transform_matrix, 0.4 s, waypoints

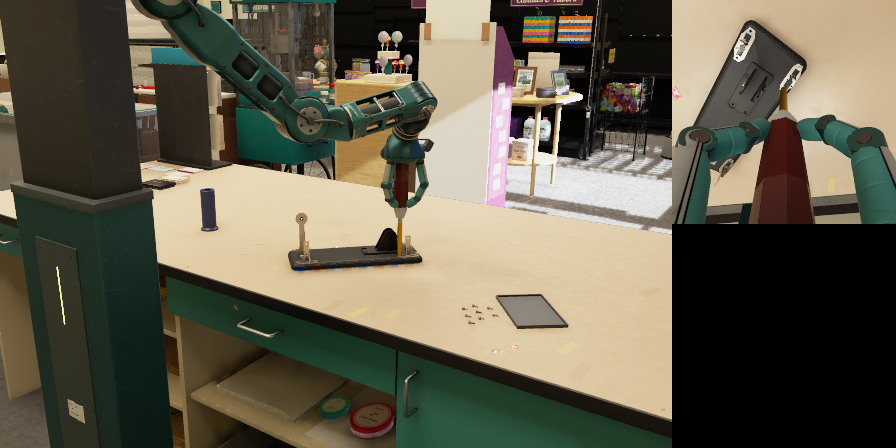R 561 -184 153, -5 1 -100, -62 -78 2, 24, tips 0 -21 151, 18 11 151, -16 9 151. Base. Camera -717 -969 543, 76 58 -28, 60 -80 -1
matrix: 0.783 -0.619 -0.050 0.561 -0.620 -0.785 0.011 -0.184 -0.046 0.022 -0.999 0.153; gripper: 0.024; thumb: 0.000 -0.021 0.151; index: 0.018 0.011 0.151; middle: -0.016 0.009 0.151
base: 0.000 0.000 0.000

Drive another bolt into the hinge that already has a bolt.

matrix: 0.783 -0.619 -0.053 0.561 -0.620 -0.785 0.011 -0.185 -0.048 0.025 -0.999 0.149; gripper: 0.009; thumb: -0.001 0.005 0.136; index: 0.001 -0.013 0.136; middle: 0.002 -0.012 0.137
